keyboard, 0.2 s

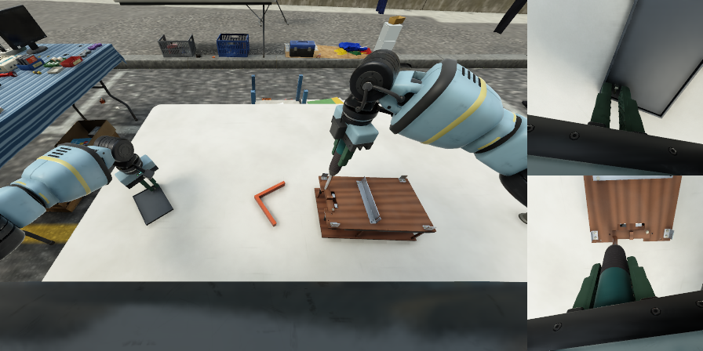R 204 364 354, 2 100 0, 17 0 -99, 33. L -421 587 412, 4 100 7, -66 8 -74, 11. Base. Camera 606, 0 78 62, 100 0 0

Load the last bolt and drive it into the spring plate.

R> x33 L> f2 s1
